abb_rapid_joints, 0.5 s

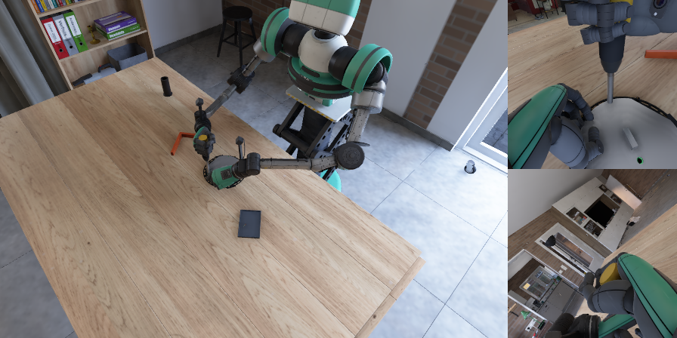R joints 28 27 -26 88 128 -37 -2, 558 -33 958, -11 99 10, 99 10 10, 0, tips 35 64 103, 20 38 68, 6 37 67, -9 33 63, -22 32 60. L joints 54 24 -61 80 63 -44 25, 555 -42 778, -20 -46 -87, -91 41 0, 3, tips 18 -34 106, 18 -61 108, 6 -43 74, -10 -40 66, -22 -39 60. Torso joints 230. Base. Camera 1036 639 1774, -46 -47 -75, -72 69 1
T_ROB_R: MoveAbsJ [28.3,27.4,-25.9,88.3,128.2,-36.7,-1.9], vmax, fine, tool0;
T_ROB_R: g_MoveTo 0.0;
T_ROB_R: Set_thumb [35.1,63.8,102.8];
T_ROB_R: Set_index [19.9,37.8,67.7];
T_ROB_R: Set_middle [5.6,36.6,67.5];
T_ROB_R: Set_ring [-9.2,32.5,62.5];
T_ROB_R: Set_little [-22.1,31.7,59.8];
T_ROB_L: MoveAbsJ [53.8,24.3,-60.8,79.6,63.1,-44.0,25.2], vmax, fine, tool0;
T_ROB_L: g_MoveTo 2.9;
T_ROB_L: Set_thumb [17.8,-33.9,106.3];
T_ROB_L: Set_index [18.3,-60.5,108.0];
T_ROB_L: Set_middle [6.1,-43.0,74.0];
T_ROB_L: Set_ring [-10.4,-40.3,65.8];
T_ROB_L: Set_little [-21.6,-38.7,60.0];
Set_torso [229.8];
Set_base [0.0,0.0,0.0];

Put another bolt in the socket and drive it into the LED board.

T_ROB_R: MoveAbsJ [28.1,26.4,-25.5,87.2,128.7,-37.5,-3.0], vmax, fine, tool0;
T_ROB_R: Set_thumb [34.4,65.1,102.0];
T_ROB_R: Set_index [20.2,44.6,56.6];
T_ROB_R: Set_middle [5.1,44.5,59.4];
T_ROB_R: Set_ring [-10.4,44.4,54.4];
T_ROB_R: Set_little [-20.9,42.5,48.9];
T_ROB_L: MoveAbsJ [53.9,24.2,-60.8,79.4,63.3,-44.0,25.0], vmax, fine, tool0;
T_ROB_L: g_MoveTo 2.5;
T_ROB_L: Set_thumb [17.9,-34.0,106.3];
T_ROB_L: Set_index [18.2,-60.6,108.1];
T_ROB_L: Set_middle [5.8,-43.4,73.9];
T_ROB_L: Set_ring [-10.4,-40.2,65.8];
T_ROB_L: Set_little [-21.5,-38.7,59.9];
